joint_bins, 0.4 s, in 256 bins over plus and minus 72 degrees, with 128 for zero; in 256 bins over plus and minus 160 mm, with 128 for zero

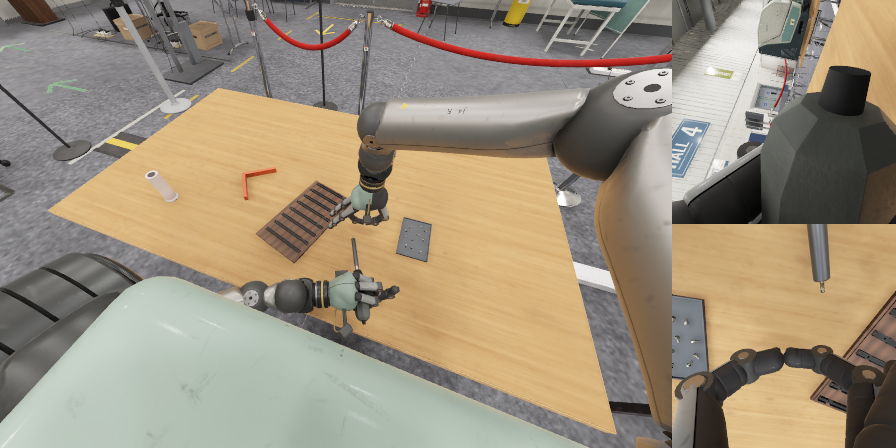R joints 105 -6 -115 79 -67 23 71, 499 79 103, -7 -1 -100, -25 97 1, 0, tips 0 -9 128, 23 95 135, 0 7 130, -23 95 135. L joints -20 40 -33 130 -18 8 23, 326 -37 133, 39 -92 4, -8 -7 -99, 0, tips 0 0 138, 23 33 50, 0 17 77, -23 33 50. Torso joints 679. Base. Head 20 55. Camera 121 28 635, 54 20 -82, 35 -94 0

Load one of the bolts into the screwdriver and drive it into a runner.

120 151 129 131 128 121 146 10 128 128 128 128 128 128 128 128 128 128 129 127 117 128 145 141 140 125 180 0 128 128 128 128 128 128 128 129 129 128 128 128 129 128 128 128 128 128
